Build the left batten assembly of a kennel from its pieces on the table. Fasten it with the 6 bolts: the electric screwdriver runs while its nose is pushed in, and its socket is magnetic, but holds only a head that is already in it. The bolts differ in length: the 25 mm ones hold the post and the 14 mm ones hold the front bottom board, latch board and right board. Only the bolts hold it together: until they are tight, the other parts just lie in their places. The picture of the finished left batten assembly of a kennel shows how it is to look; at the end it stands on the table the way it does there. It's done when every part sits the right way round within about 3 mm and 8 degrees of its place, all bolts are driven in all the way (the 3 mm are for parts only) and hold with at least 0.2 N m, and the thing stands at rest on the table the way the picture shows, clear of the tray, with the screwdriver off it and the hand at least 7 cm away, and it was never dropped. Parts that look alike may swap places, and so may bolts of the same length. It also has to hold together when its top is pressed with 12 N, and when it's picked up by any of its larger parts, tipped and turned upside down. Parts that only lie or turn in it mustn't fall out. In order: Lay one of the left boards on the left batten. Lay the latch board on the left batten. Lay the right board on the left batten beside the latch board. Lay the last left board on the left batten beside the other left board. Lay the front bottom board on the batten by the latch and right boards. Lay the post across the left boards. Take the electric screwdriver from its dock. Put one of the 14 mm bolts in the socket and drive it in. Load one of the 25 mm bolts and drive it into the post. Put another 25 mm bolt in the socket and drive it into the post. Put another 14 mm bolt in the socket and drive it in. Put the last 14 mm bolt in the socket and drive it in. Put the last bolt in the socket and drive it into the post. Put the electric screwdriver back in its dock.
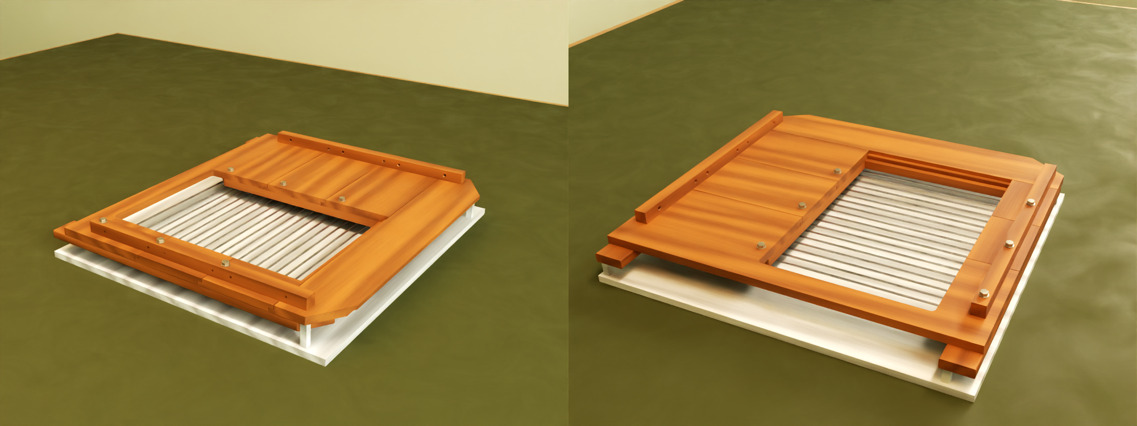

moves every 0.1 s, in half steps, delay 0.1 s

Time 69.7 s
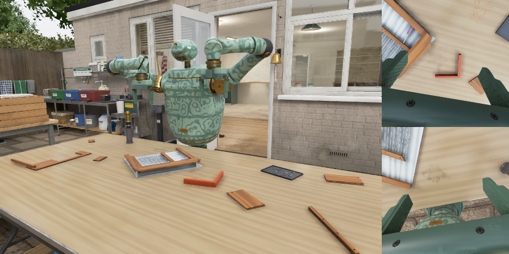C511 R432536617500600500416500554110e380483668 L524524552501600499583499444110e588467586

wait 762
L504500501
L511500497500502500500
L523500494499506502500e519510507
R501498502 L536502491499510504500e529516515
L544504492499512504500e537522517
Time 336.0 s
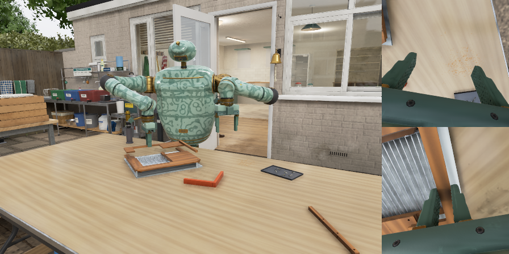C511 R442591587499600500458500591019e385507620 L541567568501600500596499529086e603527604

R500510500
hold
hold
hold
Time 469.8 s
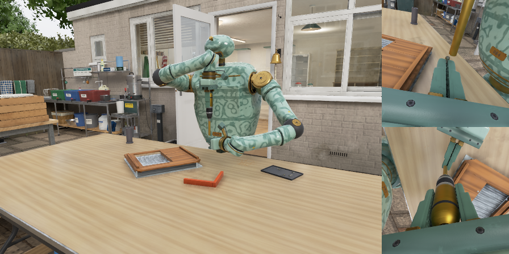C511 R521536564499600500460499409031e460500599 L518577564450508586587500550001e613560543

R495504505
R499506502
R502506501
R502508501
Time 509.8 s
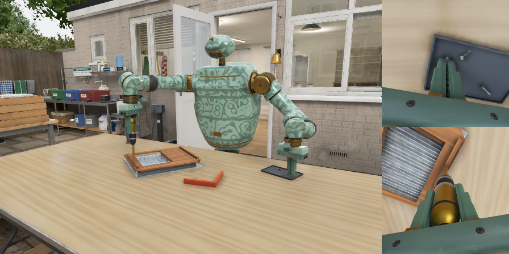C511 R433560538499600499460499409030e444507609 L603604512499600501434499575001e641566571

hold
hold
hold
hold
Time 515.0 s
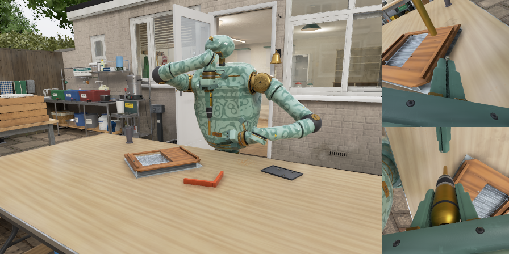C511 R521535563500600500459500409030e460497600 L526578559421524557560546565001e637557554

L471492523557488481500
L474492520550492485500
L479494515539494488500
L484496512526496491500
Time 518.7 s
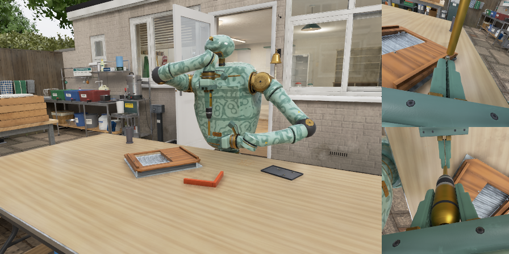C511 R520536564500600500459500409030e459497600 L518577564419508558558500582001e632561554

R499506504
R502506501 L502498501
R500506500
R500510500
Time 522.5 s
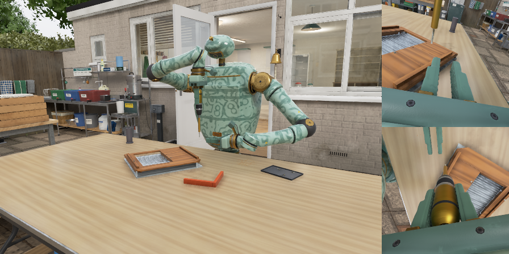C511 R503532562500600500460500409030e447494609 L518577564419508558558500582017e632561554

R395514489
R396514491
R398512492498500501500
R396512491
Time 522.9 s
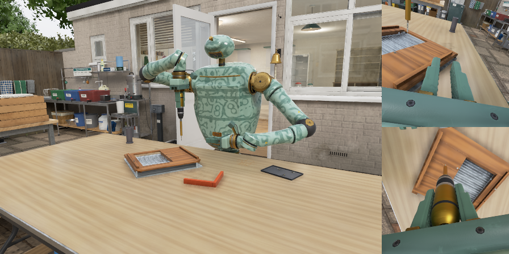C511 R481536560500600500460500409030e437495617 L518577564419508558558500582017e632561554

R397512489
R397514489
R399516488
R399516488
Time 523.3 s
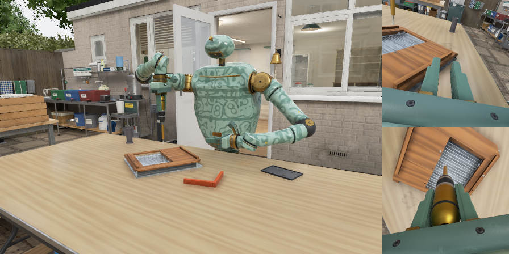C511 R460539557500600499460500409030e432496624 L518577564419508558558500582017e632561554

R399514490
R399514488
R407518490
R419524493
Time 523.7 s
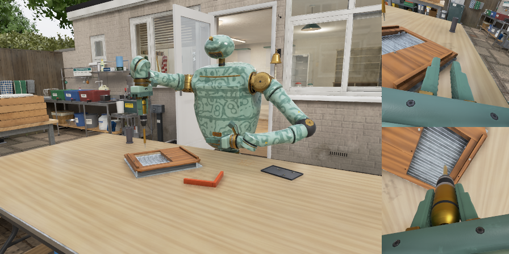C511 R438543554500600500460500409030e431497626 L518577564419508558558500582017e632561554

R440526498
R461526497
R480524498
R494518498
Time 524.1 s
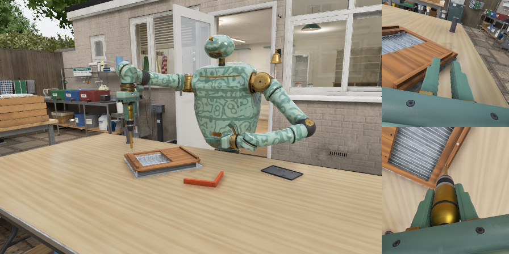C511 R427549553500600499460499409030e430501625 L518577564419508558558500582017e632561554

R500508500
R504502501
hold
hold
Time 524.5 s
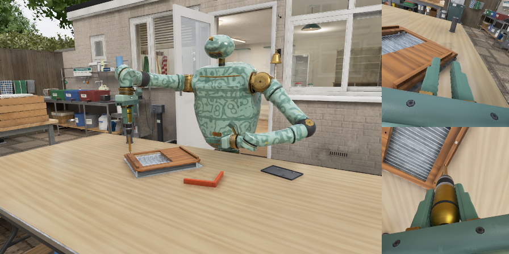C511 R426551553500600499459499409030e430502625 L518577564419508558558500582017e632561554

hold
hold
hold
hold
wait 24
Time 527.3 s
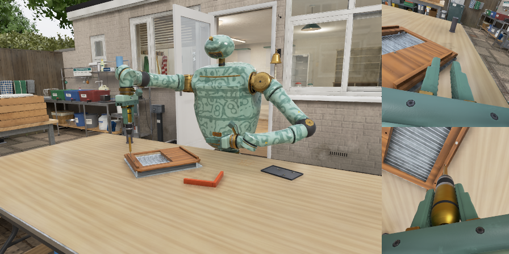C511 R426551553500600499459499409030e430502625 L518577564419508558558500582017e632561554

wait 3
R501498504
R500498506
R501500504
R501502502
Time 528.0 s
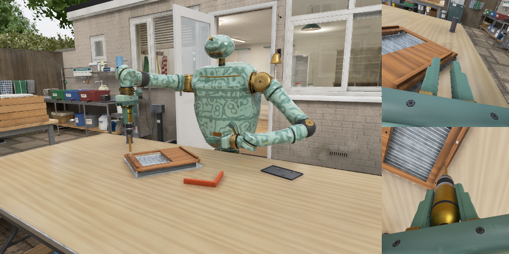C511 R426552554500600499459499409030e430502626 L518577564419508558558500582017e632561554

R500504500
R499504502
R501504502
R501502502
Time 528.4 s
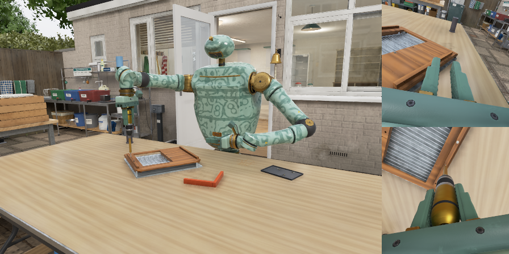C511 R426553554500600499460499409030e429503626 L518577564419508558558500582017e632561554

R502504501
R502504501
R501504502
R499504502
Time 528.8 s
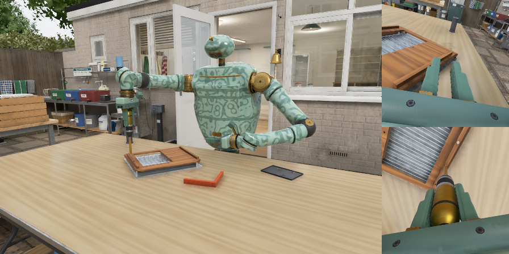C511 R426554554500600499460499409030e429503626 L518577564419508558558500582017e632561554

R499504502
R500504500
R500502500
R502502501
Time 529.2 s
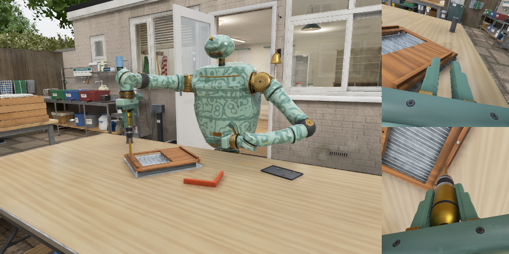C511 R426556553500600499459499409030e429504626 L518577564419508558558500582017e632561554

R501502502
R501502502
R499500502
R500500500
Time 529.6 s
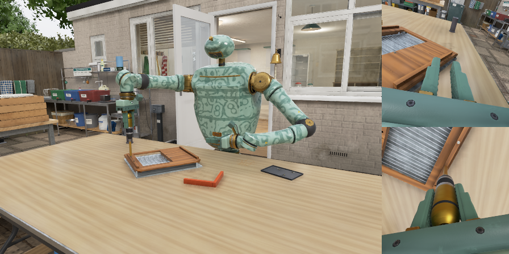C511 R426557554500600499459499409030e429505626 L518577564419508558558500582017e632561554

hold
hold
R500498500
hold
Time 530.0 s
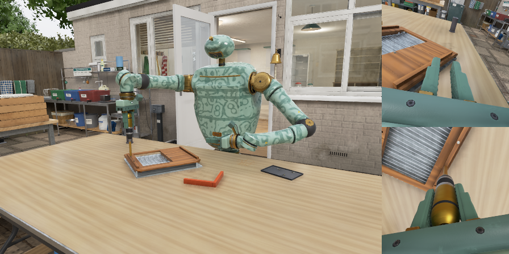C511 R426557554500600499459499409030e429505626 L518577564419508558558500582017e632561554

hold
hold
R501496502
hold
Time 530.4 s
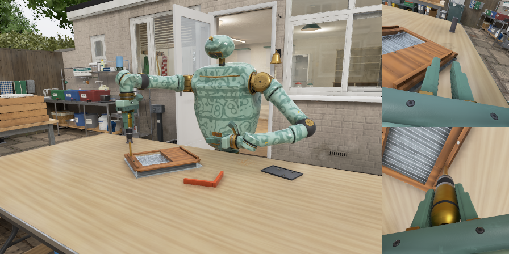C511 R426557553500600499459499409030e429505626 L518577564419508558558500582017e632561554

hold
hold
hold
hold
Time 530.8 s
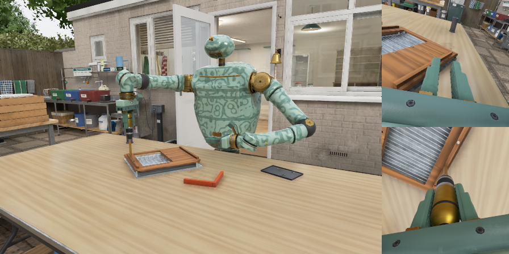C511 R426557554500600499459499409030e429505626 L518577564419508558558500582017e632561554

hold
hold
hold
hold
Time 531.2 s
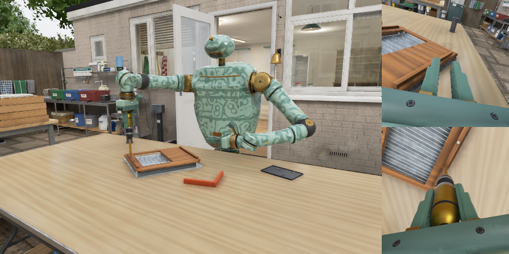C511 R426557554500600499459499409030e429505626 L518577564419508558558500582017e632561554

hold
R502498499
hold
R501498498
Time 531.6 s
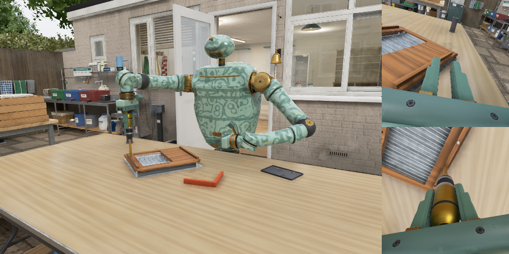C511 R426557553500600500459499409030e429505626 L518577564419508558558500582017e632561554

hold
hold
hold
R501498502
